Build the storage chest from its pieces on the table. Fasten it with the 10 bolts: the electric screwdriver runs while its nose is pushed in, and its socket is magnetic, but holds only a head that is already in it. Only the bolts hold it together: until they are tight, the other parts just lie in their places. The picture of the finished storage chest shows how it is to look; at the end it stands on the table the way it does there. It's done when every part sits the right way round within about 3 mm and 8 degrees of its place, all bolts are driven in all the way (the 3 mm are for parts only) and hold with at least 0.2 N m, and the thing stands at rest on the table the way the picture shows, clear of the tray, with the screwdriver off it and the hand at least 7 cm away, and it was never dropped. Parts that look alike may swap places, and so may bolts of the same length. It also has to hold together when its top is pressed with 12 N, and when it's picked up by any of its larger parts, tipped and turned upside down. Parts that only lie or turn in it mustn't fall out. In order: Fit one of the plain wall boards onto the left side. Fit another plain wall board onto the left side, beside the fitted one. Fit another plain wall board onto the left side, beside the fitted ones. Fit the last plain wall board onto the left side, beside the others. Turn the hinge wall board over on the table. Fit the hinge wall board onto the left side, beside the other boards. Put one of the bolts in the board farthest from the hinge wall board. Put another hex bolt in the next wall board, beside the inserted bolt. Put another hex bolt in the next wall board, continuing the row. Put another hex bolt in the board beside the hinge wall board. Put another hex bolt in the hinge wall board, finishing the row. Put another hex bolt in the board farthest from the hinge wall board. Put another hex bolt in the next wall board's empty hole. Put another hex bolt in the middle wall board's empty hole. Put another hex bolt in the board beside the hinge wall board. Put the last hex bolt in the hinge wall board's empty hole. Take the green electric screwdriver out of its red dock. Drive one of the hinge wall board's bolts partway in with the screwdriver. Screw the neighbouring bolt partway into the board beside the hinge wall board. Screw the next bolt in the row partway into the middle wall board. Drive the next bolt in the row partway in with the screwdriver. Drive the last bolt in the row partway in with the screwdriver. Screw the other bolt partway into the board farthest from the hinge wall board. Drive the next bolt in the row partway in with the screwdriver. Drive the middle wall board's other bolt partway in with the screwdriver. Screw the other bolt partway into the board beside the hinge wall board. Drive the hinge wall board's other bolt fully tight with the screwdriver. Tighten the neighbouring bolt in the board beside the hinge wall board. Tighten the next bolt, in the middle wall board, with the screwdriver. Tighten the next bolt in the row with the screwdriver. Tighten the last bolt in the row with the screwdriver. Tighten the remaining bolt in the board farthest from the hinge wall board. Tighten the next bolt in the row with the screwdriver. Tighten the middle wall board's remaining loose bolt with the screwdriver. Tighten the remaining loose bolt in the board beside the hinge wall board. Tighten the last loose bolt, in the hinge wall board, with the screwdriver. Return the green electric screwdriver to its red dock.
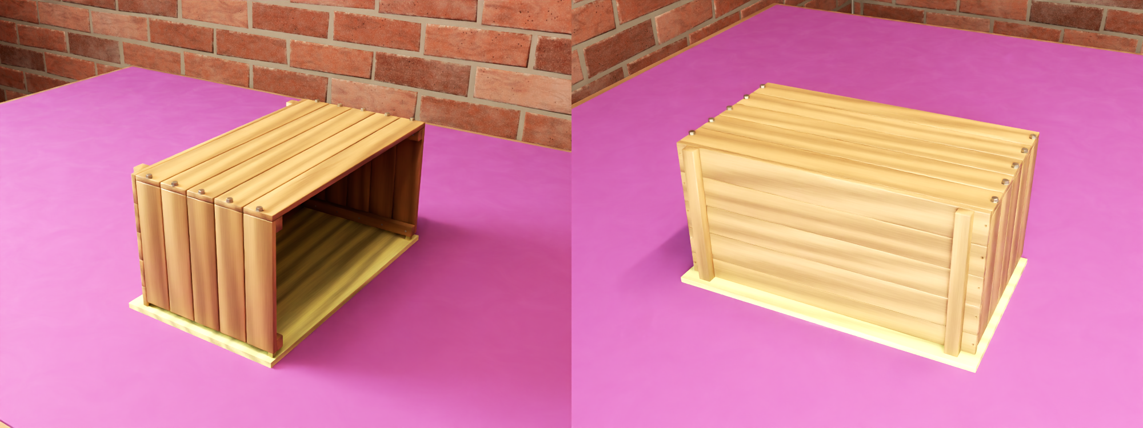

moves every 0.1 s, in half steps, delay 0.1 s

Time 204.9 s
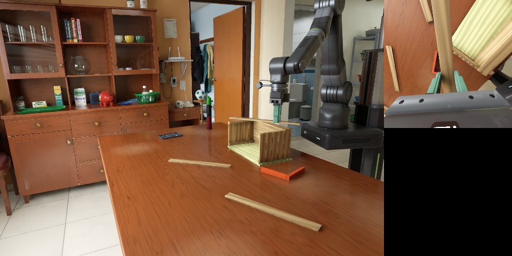C513 R595563522498600497559504581030e656440551

R505512603507552490500
R509516602508552489500
R513518595508548489500
R516520583507544490500
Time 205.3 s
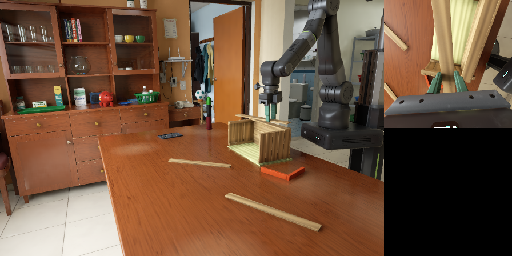C513 R596567544506600501586494551030e653439557

R514524565507534493500
R510526541506522494500
R507522521503512497500
R503516508
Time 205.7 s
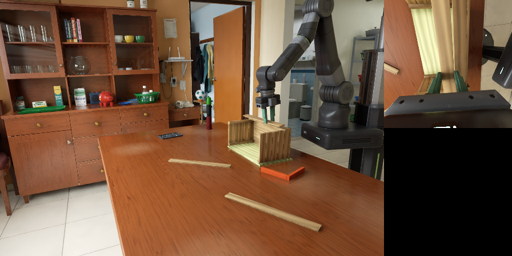C513 R598572554511599503593489534030e649441559

R501508501
hold
hold
hold
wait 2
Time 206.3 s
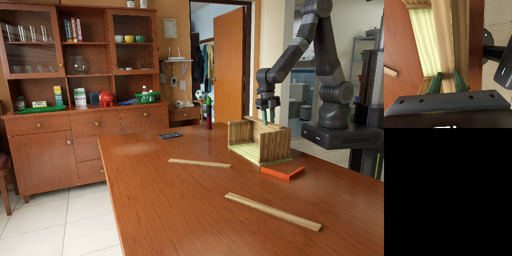C513 R598573554510599503594489534030e648441559

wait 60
R501500501
R501506504500502500500
R501510504
R501510501
R501506501497500500500
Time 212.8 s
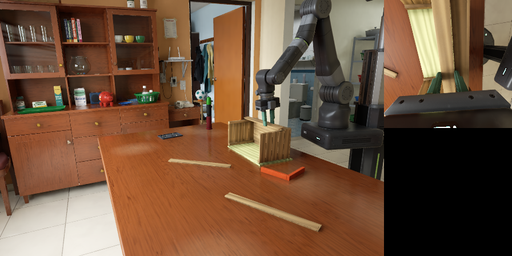C513 R598575555511599503594489533030e646442558

R501504501
R501502501500500500500
hold
R501500501500500500514
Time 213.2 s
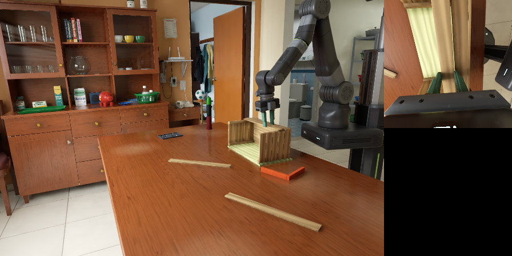C513 R598576555511599502594489533030e645442558

R501500501500500500505
hold
hold
hold
R506500503
